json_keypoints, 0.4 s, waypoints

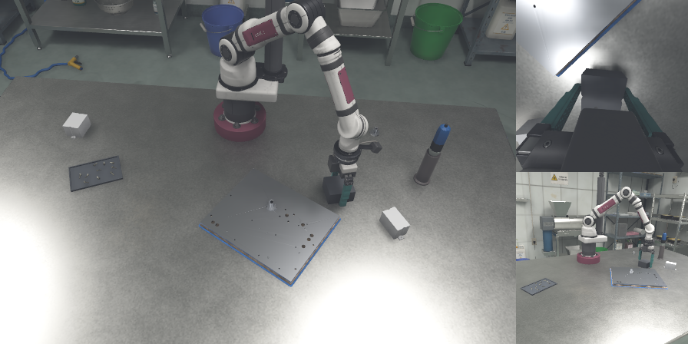R 261 316 18, 1 0 -100, -96 -26 -1, 80. Camera 1034 167 965, -65 -7 -76, -10 99 0
{"arm": {"points": [260.8, 315.2, 138.4, 309.7, 328.8, 18.7, 213.3, 302.3, 18.1]}}

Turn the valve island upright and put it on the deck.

{"arm": {"points": [260.5, 315.6, 138.8, 297.8, 326.0, 19.1, 225.0, 305.6, 18.5]}}
